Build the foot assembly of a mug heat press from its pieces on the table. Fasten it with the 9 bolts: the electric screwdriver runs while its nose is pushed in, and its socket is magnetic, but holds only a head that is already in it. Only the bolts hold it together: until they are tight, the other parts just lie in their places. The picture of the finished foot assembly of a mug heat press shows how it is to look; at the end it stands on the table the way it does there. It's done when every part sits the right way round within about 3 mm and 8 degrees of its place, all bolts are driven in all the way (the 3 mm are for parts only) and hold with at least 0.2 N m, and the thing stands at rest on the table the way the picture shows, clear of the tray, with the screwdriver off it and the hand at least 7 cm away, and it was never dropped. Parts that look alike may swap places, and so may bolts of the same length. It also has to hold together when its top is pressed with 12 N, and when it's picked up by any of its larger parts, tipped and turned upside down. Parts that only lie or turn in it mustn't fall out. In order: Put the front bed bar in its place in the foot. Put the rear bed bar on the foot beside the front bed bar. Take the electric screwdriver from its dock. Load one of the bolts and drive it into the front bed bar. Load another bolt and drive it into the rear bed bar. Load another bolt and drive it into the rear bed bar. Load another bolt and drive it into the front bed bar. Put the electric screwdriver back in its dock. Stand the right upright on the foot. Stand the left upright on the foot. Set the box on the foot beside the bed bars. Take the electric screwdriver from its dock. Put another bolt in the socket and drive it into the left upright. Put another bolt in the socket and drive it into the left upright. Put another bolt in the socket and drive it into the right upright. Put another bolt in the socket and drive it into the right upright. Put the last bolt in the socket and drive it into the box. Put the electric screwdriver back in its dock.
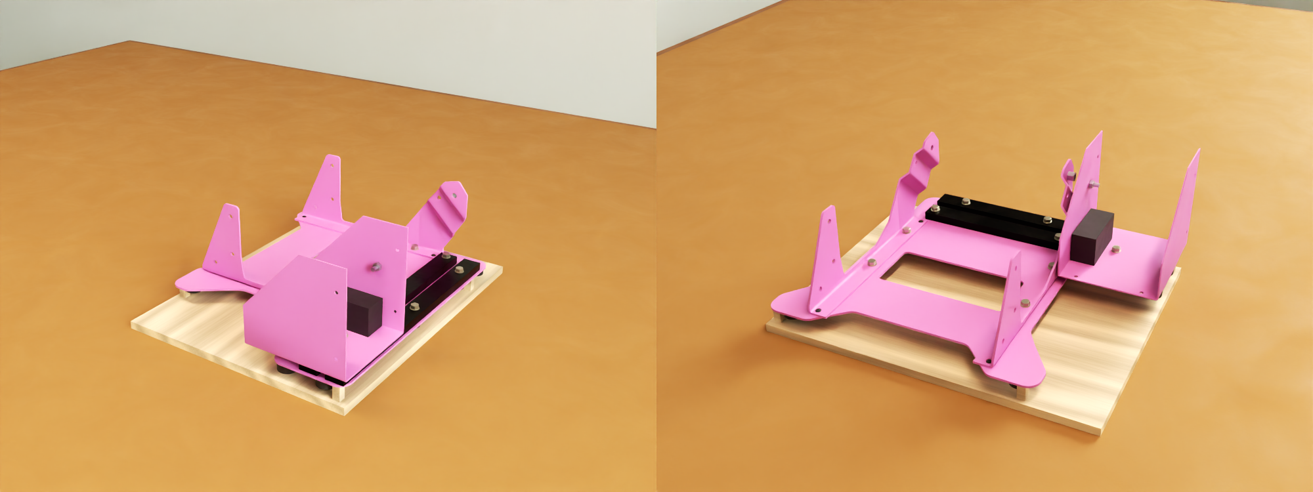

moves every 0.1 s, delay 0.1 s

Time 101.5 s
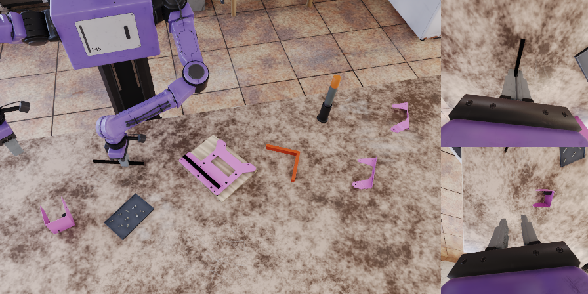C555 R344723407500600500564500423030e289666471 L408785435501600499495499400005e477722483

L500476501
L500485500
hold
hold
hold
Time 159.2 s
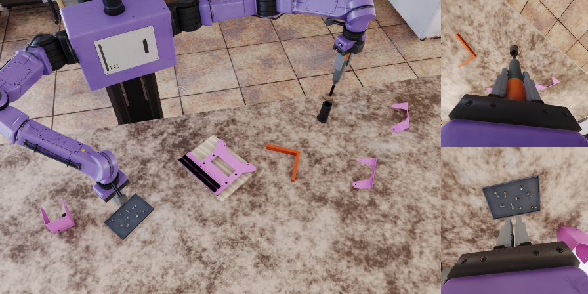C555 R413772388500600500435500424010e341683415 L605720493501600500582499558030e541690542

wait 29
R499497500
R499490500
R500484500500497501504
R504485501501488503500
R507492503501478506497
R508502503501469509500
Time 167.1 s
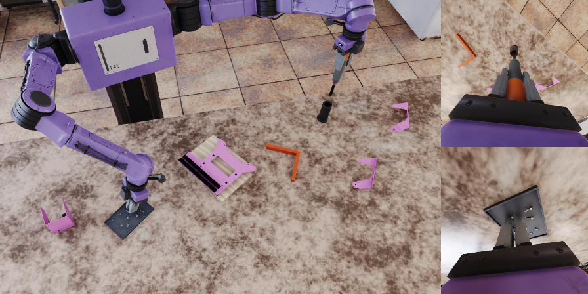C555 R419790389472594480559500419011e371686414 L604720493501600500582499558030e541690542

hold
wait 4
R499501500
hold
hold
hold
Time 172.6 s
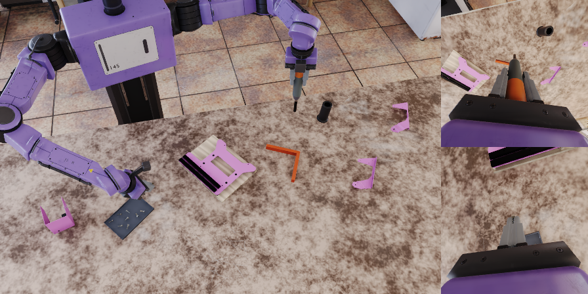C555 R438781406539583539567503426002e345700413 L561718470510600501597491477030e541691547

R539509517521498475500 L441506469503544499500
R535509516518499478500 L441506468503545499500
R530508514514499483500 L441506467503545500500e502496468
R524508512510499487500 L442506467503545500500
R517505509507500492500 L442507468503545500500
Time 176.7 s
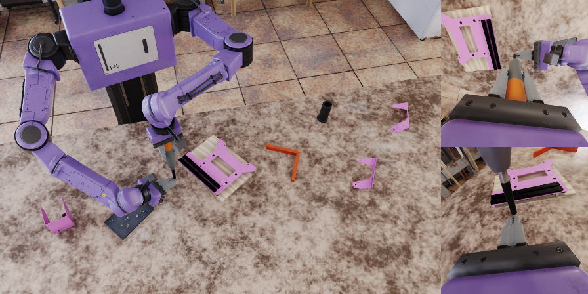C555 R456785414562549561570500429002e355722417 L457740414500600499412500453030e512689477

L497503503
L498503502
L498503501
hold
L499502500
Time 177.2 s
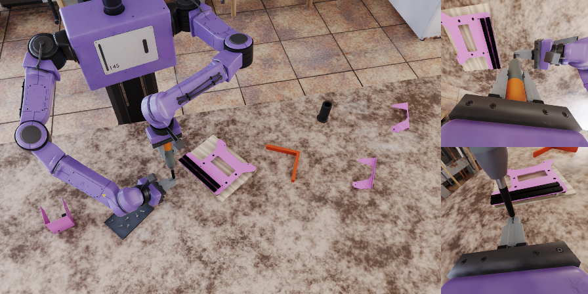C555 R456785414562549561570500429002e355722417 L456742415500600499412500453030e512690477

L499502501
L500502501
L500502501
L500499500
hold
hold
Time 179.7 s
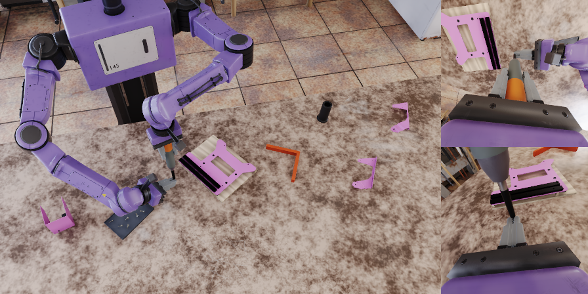C555 R456785414562550561570500429002e355722417 L456743415500600500412500453030e513690477

L498500500499475499500
L498500500499454500500
L498500500499437500500
L499501500500430500500
L499501500500428500500
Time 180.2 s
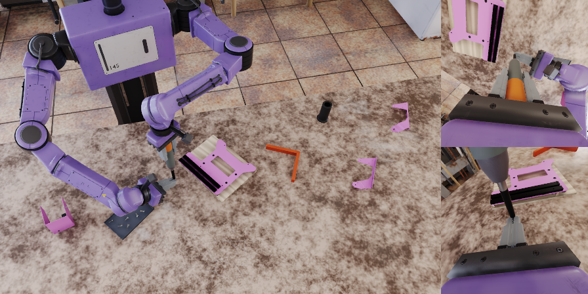C555 R456785414562550561570500429002e355722417 L456743415500600499452499413030e512693477

L499500499500427500500
L499500499500427500500
L499499499500432500500
L500500500500451500500
hold
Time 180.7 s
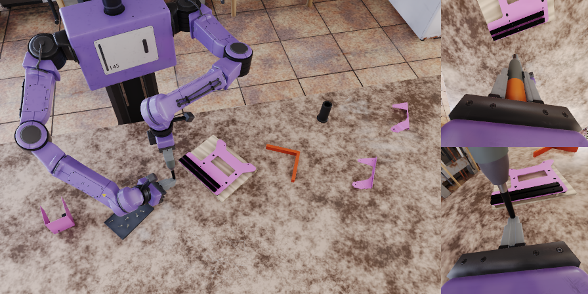C555 R456785414562549561570500429000e355722417 L455743415501600499542499409030e511698476

hold
L500499501500497501500
hold
hold
hold
Le501487501
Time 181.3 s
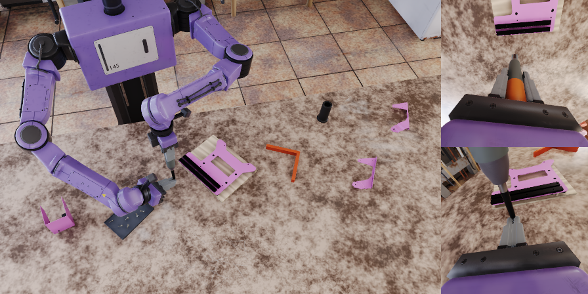C555 R456785414562549561570500429002e355722417 L456743415500600499550499414030e512699476

hold
hold
hold
hold
hold
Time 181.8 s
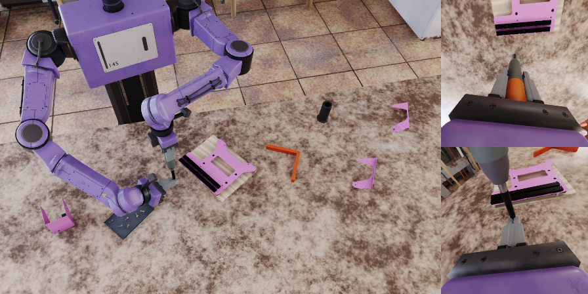C555 R456785414562549561570500429002e356721417 L456743415500600499550499414030e512696477

L499500500500501500500
L499500501500516500500
L499501501500538500500
L500501501500557500500
L500501501500568500500
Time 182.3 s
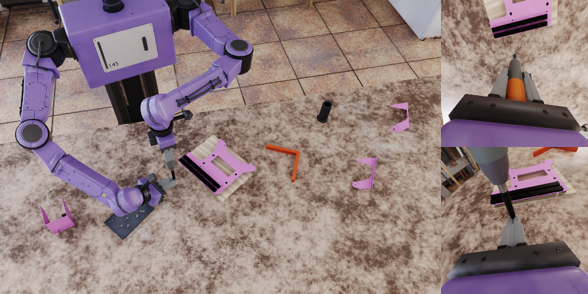C555 R456786414562550561570500429002e356721417 L455743415500600499522499402030e512694477

L501501501500571500500
L501500501500573500500
L500500501500573500500
L500500501499573500500
L500500500499557500500
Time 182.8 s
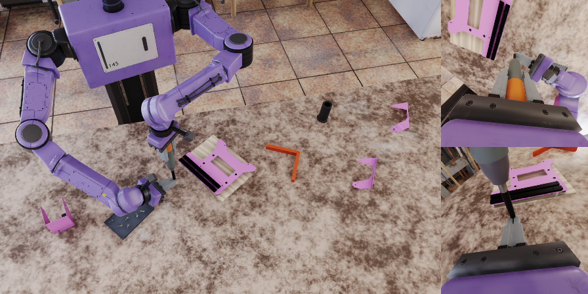C555 R456785413562550561570500429000e356721417 L456743415500600500430500428030e512688477

L500500500499535500500
hold
L500500500499505501500
hold
hold
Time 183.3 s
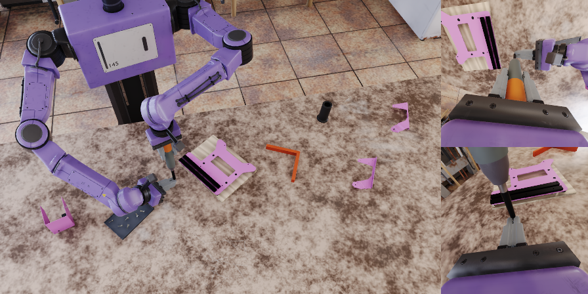C555 R456785413562550561570500429002e356721417 L456743415501600500412501453030e512686477

hold
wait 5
R500499501500500500514
hold
L500500500
hold
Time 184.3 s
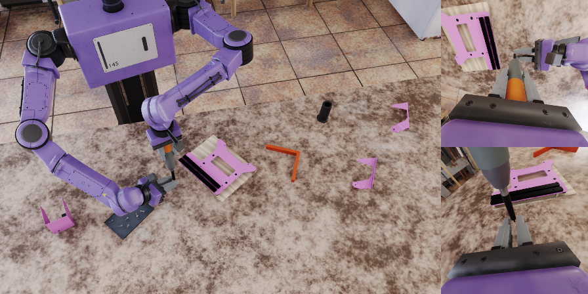C555 R456785414562549561570500429016e356721417 L456744415500600499412500453030e512687477

hold
hold
hold
hold
hold
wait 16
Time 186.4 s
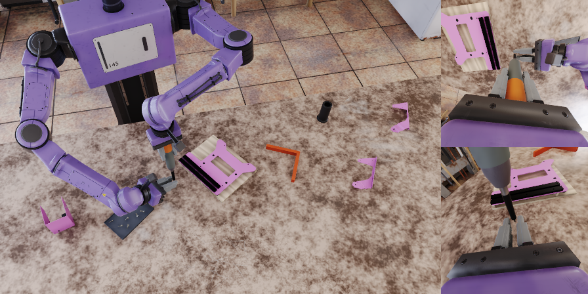C555 R456785414562550561570500429016e356721417 L456744415500600499412500453030e512687477

hold
hold
hold
hold
hold
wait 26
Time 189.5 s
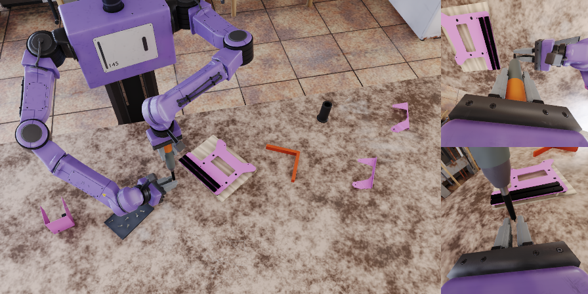C555 R456785414562550561570500429016e356721417 L456744415500600499412500453030e512687477

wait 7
R496497497
R490492492500500500495
R480486487498503505500 L502493500500498500500
R469481483495506512500 L505485499500494499500
R460478484491510521500 L514481497500486499500
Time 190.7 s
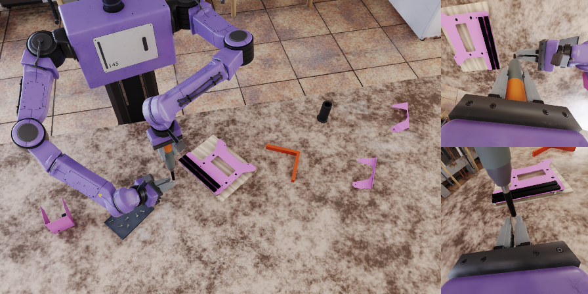C555 R451782410561553559568502427011e351717416 L457743415500600499413500451030e513686478

R454477486488513528500 L523481494500476500500
R453479487486515532500 L532486493500467500500
R453483485485516535500 L538490492500460500500
R456488479485516535500 L538493492500457500500
R457493472485516536500 L536494493500456500500
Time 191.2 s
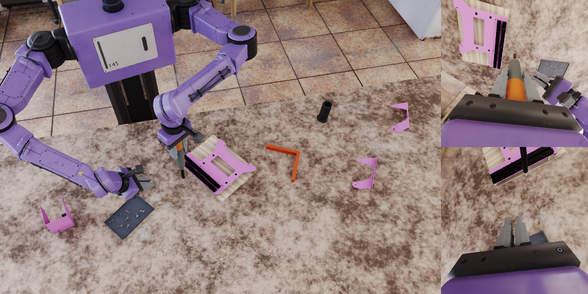C555 R433774404542584536550512414011e338697414 L468737412500600499441500419030e516685481

R460498466485517536500 L533495494500456500500
R463501461485517536500 L532497496500456499500
R466504457484517536500 L533498497500456499500
R468507454484516536500 L535498497500456500500
R470510453485515535500 L535498498500457500500
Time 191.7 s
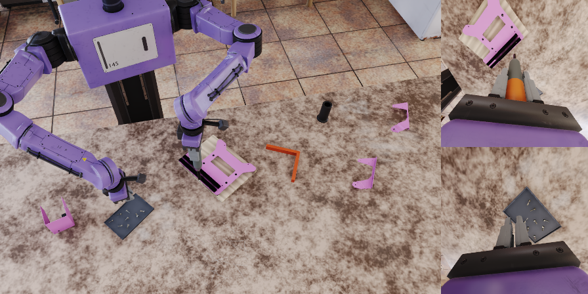C555 R418775390502599513522512403011e348684413 L481736410500600499498499400030e520686484

R473513453486514532500 L536498499500459500500
R477516459488512527500 L533502500500464500500
R482521468490510521500 L529508500500469500500
R488523479493506514500 L521515500500477500500
R493524488496503508500 L512520500
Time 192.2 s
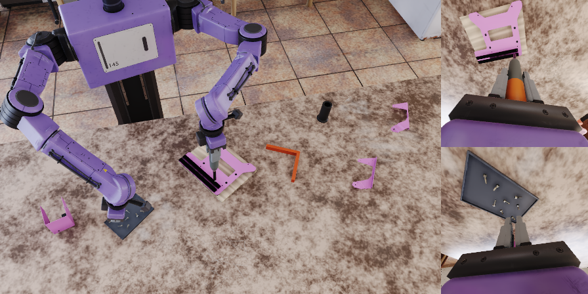C555 R409782375469595501504502400011e366686413 L494738410500600499545499411030e524689488

R497519495 L504517500500494499500
L501511501
hold
hold
hold
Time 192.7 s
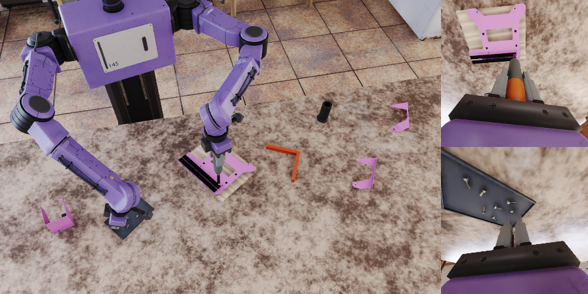C555 R409787373466594499503500400011e369689413 L495743410501600499550499413030e525691489

hold
hold
hold
hold
hold
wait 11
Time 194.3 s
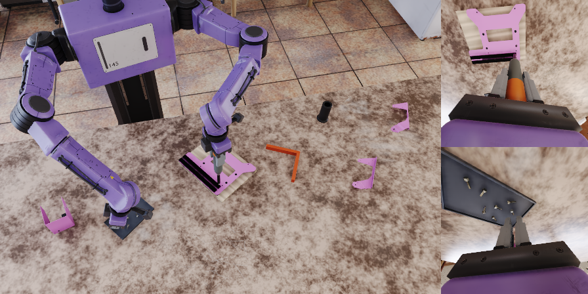C555 R409787373466594499503500400011e369689413 L495743410501600499550499413030e525691489

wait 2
L499499499
L499501497
L498502497
L499504498
L499504499
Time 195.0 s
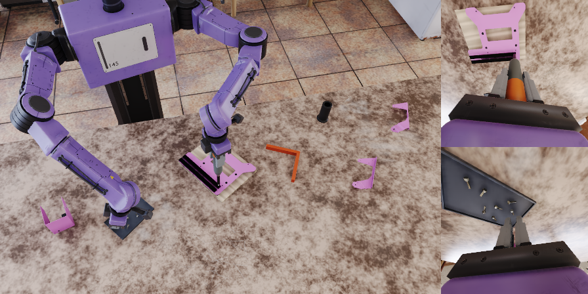C555 R409787373466594499503500400011e369689413 L495744409501600499550499413030e524692488

L500503500
L500502501
L500501501
L500501500
hold
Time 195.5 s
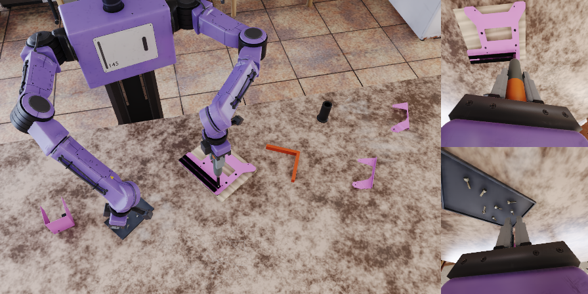C555 R409787373466594499503500400011e369689413 L495745409501600499550499413030e524692488

hold
hold
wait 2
Le501496501
hold
hold
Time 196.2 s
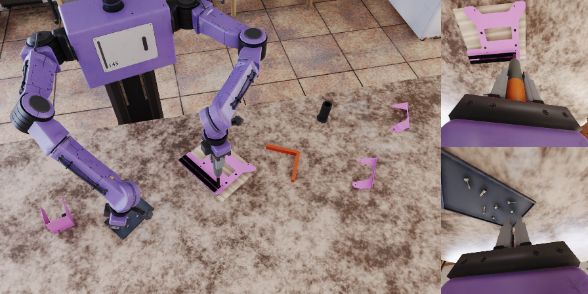C555 R409787373466594499503500400011e369689413 L495746409501600499550499413030e524692488

hold
hold
hold
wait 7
L499501501
L499504501
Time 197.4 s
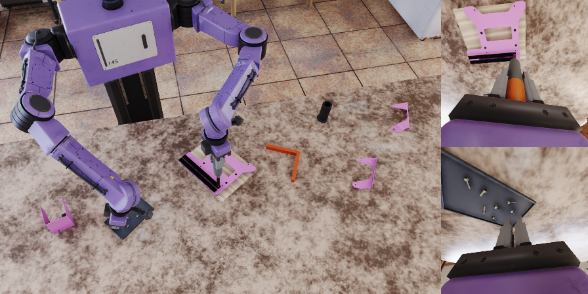C555 R409787373466594499503500400011e370689413 L495746409501600499550499413030e524692488

L500506501
L500507500
L500507500
L500508500
L500506500
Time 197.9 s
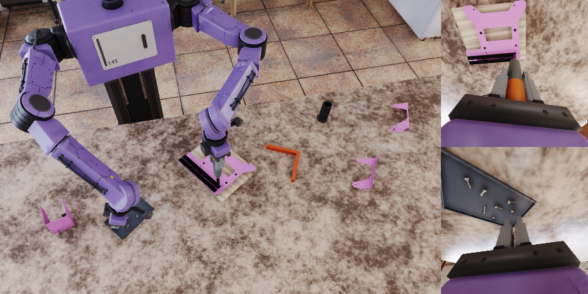C555 R409787373466594499503500400011e370689413 L495747409501600499550499413030e524693488

hold
hold
hold
hold
hold
